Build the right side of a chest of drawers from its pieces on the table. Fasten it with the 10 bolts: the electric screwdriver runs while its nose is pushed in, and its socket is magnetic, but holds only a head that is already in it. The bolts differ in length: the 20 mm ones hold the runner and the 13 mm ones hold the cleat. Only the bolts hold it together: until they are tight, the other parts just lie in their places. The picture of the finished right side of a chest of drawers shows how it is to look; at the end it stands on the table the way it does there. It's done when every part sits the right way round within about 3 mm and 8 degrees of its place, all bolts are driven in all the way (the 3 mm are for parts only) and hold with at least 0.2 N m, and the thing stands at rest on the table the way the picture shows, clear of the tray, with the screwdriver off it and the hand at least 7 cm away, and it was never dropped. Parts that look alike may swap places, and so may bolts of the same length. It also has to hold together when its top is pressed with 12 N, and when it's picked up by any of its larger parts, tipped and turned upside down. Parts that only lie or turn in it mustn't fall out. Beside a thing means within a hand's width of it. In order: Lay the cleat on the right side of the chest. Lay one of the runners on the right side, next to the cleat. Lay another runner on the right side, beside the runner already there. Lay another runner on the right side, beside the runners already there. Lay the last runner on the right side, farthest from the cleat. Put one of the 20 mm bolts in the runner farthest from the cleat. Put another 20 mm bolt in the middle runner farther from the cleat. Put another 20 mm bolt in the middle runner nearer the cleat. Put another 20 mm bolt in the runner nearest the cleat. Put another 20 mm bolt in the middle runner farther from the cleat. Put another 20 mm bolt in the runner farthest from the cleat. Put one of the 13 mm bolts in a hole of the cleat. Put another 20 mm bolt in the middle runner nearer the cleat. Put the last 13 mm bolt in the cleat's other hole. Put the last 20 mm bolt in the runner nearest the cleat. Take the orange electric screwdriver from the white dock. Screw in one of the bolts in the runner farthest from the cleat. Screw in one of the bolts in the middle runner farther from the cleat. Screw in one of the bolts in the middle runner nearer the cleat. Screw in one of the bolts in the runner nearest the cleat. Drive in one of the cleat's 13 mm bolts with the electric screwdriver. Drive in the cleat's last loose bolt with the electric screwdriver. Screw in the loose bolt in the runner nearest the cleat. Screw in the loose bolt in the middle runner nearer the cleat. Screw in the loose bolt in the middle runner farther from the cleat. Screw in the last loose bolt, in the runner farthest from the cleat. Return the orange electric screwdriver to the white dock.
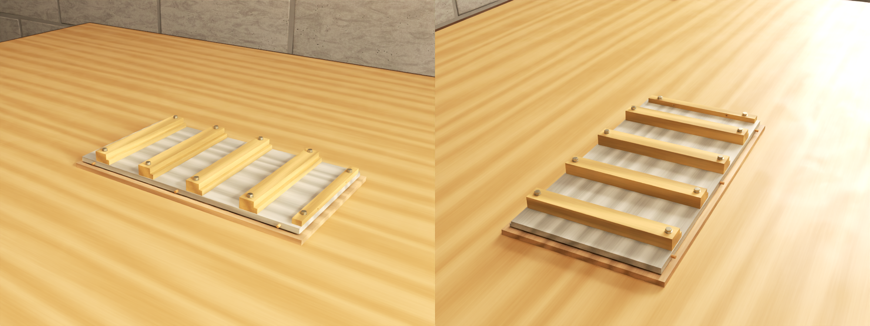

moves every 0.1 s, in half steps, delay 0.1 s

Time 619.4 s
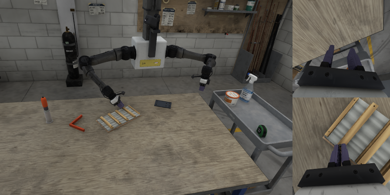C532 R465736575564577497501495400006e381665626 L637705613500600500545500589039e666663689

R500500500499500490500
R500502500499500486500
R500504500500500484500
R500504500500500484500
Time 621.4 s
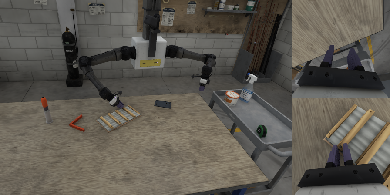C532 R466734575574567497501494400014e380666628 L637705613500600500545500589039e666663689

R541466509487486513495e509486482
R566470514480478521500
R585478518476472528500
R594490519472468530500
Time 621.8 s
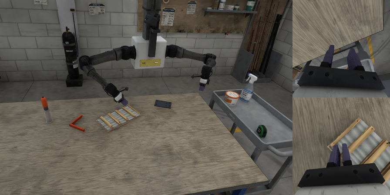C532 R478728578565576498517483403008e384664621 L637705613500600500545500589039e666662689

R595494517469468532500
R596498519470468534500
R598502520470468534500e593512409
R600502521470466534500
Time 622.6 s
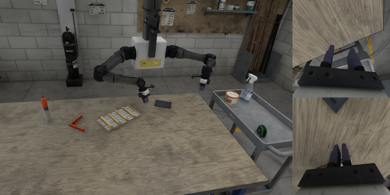C532 R520728586526595481571468437008e428668586 L637705613500600500545500589039e666663689

R599500518470466534500
R597500517471468532500e659482470
R599500518471468532500
R597500517470466534500
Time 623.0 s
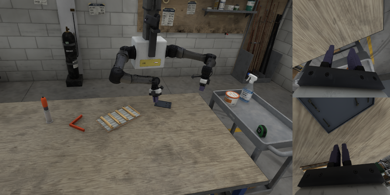C532 R541728589510593465590477463008e461665579 L637705613500600500545500589039e666662689

R596502519470466534500e654482512
R593506516471470529500 Le500498500
R584512516475472527500
R565516512480478521500
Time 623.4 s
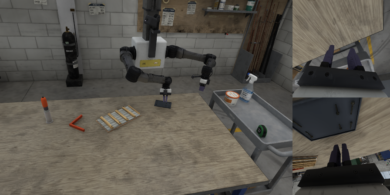C532 R560729592499585447599494489008e492661584 L637704613500600500545500589039e666662689

R543524507487486513500
R518520501494494506500
R504514500499498502500
hold
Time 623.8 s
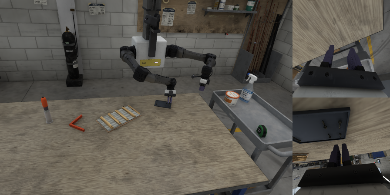C532 R566733593497581442600500495008e500664587 L637705613500600500545500589039e666662689

hold
hold
hold
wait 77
R500504500
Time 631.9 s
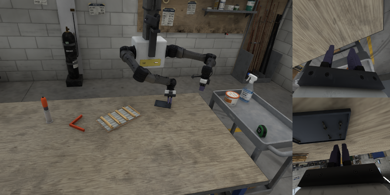C532 R566734593497581442600500495008e500664587 L637705613500600500545500589039e666662689

R503508499
R503516499
R503520499
R503520499
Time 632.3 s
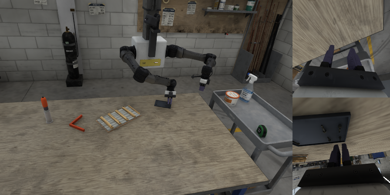C532 R566737593497582442600500495008e500666588 L637705613500600500545500589039e666662689

R503516499
R501510498
R500506500
R497504501
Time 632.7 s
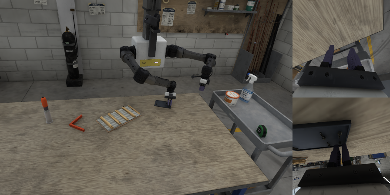C532 R567739593497581442600500495008e500668588 L637705613500600500545500589039e666662689

hold
R497500501
R497500501
R498502499
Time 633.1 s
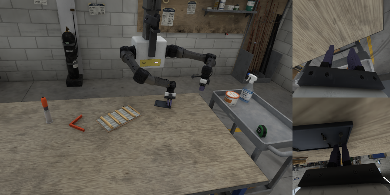C532 R566739593497581442600500495008e500668588 L637705613500600500545500589039e666662689

hold
R500504500
R500506500
R500506500500500500497
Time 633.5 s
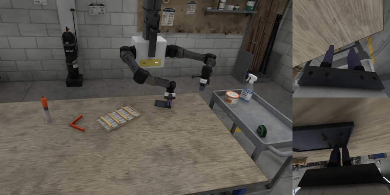C532 R566740593497581442600500495008e500669588 L637705613500600500545500589039e666662689

hold
hold
R500502500500500500504
R502502501500500500504
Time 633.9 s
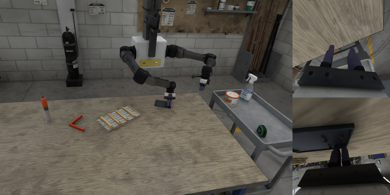C532 R566740593497581442600500495006e500669588 L637705613500600500545500589039e666662689

hold
hold
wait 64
R498500499500500500490
R498494499
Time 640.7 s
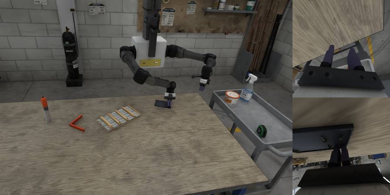C532 R566740593497581442600500495006e500669588 L637705613500600500545500589039e666662689

R497486498e498484496
R487478494502504497500
R473476491506508494500
R449478483511514490500
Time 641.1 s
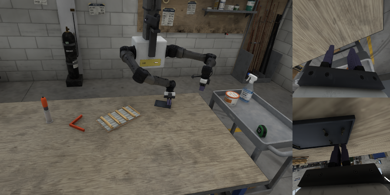C532 R563737592498583444600498492006e496666586 L637705613500600500545500589039e666662689

R429482478513518487500e415490470
R415490474515522483500
R409496473519526481500e383500476
R407500472519528481500
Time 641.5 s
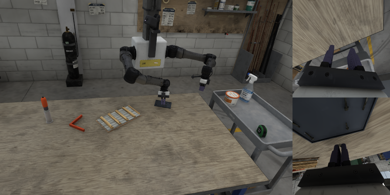C532 R547734587500589453596487476006e475665580 L637705613500600500545500589039e667663689

R407500472519526481500
R407498472519526481500e372500502
R405496471519526481500
R408496470517526480500
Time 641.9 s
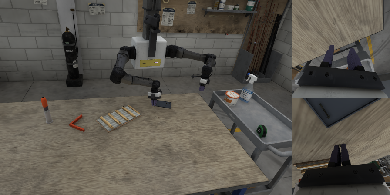C532 R527733581505594465587479456006e448665580 L637704613500600499545500589039e666662689

R409498473519526481500e377498529
R409498473519526481500
R410498471519526481500
R407498472519528481500e392492551
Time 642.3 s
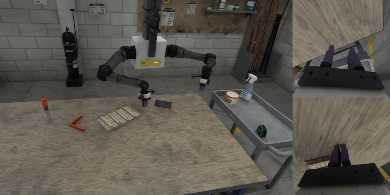C532 R507733575514596477573474437006e423665588 L637705613500600500545500589039e666662689

R407496472517528480500
R407498472517526480500
R407500472519526481500
R408496470519526481500
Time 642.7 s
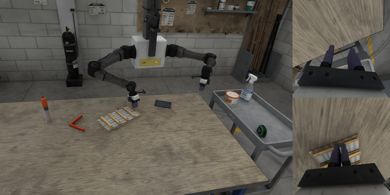C532 R488732569524596486555474421006e402663601 L637705613500600500545500589039e666661689

R409496468519526481500
R409496468517526480500
R408494470517526480500
R408494470519526481500
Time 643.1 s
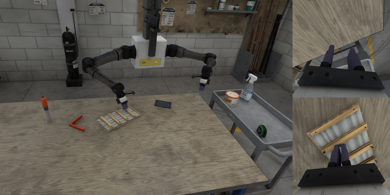C532 R468731563536593492535479409006e390662613 L637705613500600500545500589039e666661689

R411494470519526481500
R411496470519526481500
R411498470517526480500
R414500472516524482500
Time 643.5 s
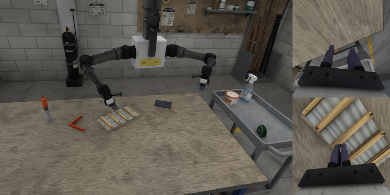C532 R449730556548587496514488402006e384661621 L637705613500600500545500589039e666661689

R422502471515522483500
R441508478513518487500
R461512483509514489500
R482514491506508494500
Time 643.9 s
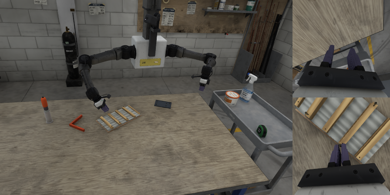C532 R435731551557582497500497400006e383662623 L637705613500600500545500589039e666661689

R493514496
hold
hold
hold
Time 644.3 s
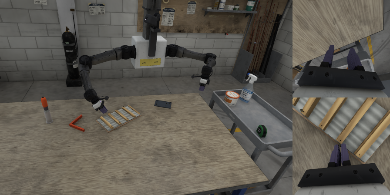C532 R434733551558582497498498400006e383663622 L637705613500600500545500589039e666661689

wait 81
R502500501
R507504500
R514506499500498500500
R517506499
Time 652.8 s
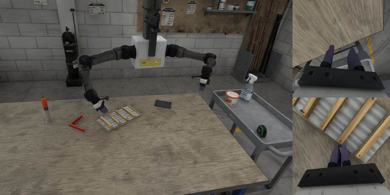C532 R436734551558582498499498400006e384663622 L637705613500600500545500589039e666661689

R517504499
R512504500
R507504500
R503504499
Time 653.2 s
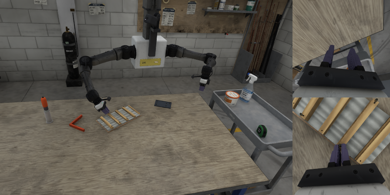C532 R439734551558582498499498400006e384664621 L637705613500600500545500589039e666661689

R502506501
R502504501
hold
R502502501
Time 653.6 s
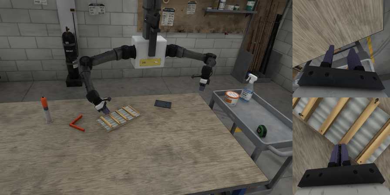C532 R439735551558582498499498400006e384664621 L637705613500600500545500589039e666661689

R503502499
R503500499
R503500499
R504500500
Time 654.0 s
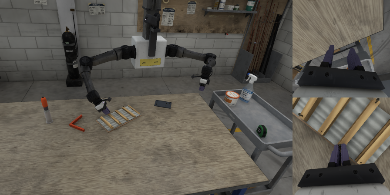C532 R439735551557582498499498400006e385664620 L637705613500600500545500589039e666661689

R504500500499500497500
R502502501499500490500
R500504500499500483500
R500504500498500487500
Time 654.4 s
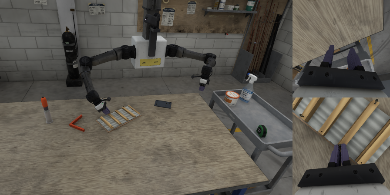C532 R439736551563578497499497400006e384665621 L637705613500600500545500589039e666661689

R500500500499500495500
hold
hold
hold
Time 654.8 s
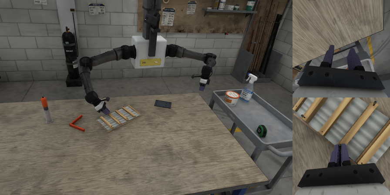C532 R439736551564576497499497400006e384665621 L637705613500600500545500589039e666661689

hold
hold
hold
hold
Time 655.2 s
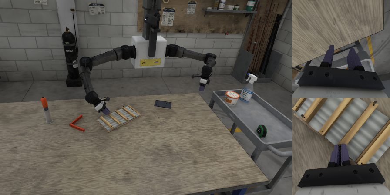C532 R439736551564576497499497400006e384665621 L637705613500600500545500589039e666661689

hold
hold
hold
hold
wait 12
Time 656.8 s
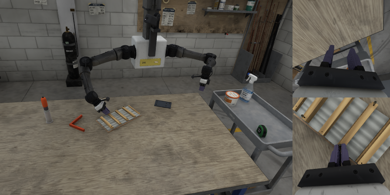C532 R439736551564576497499497400006e384665621 L637705613500600500545500589039e666661689

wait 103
R500500500501500498500
R500500500500500496500
R500502500499500490500
R501504498499500486500
